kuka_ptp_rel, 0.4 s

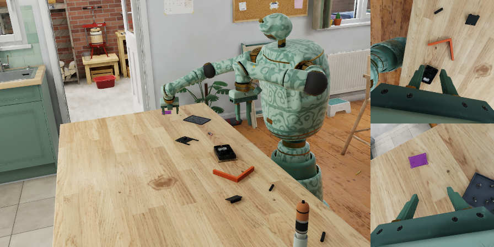R joints 82 41 -84 59 93 -117 -16, 576 -477 812, -14 -52 -84, -97 26 0, 72. L joints 119 60 -95 117 142 -117 11, 441 271 1013, 0 0 -100, 100 8 0, 39. Torso joints 258. Base. Camera 1079 1593 1566, -26 -89 -37, -95 30 -6

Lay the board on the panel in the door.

R: PTP_REL {A1 -0.09, A2 -0.09, A3 -0.03, A4 -0.30, A5 -0.20, A6 0.20, A7 -0.22}
L: PTP_REL {A1 0.10, A2 -0.35, A3 -0.06, A4 -0.05, A5 0.07, A6 -0.02, A7 0.29}
SET_base({forward -0.9, left -33.1, turn_left 0.00})
